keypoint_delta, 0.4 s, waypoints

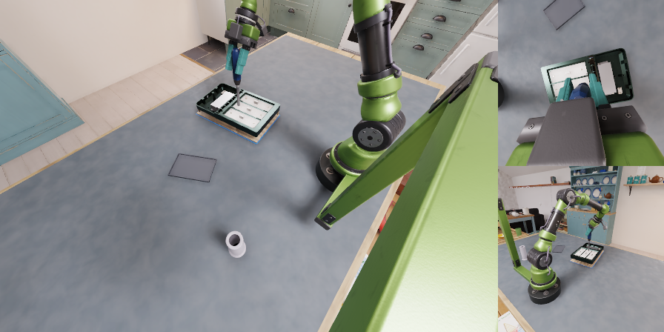R -50 323 605, -30 87 -39, -80 -1 60, 33. Camera 533, 0 84 55, 100 0 0

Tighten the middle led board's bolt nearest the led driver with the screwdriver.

R500505500475499519527500481
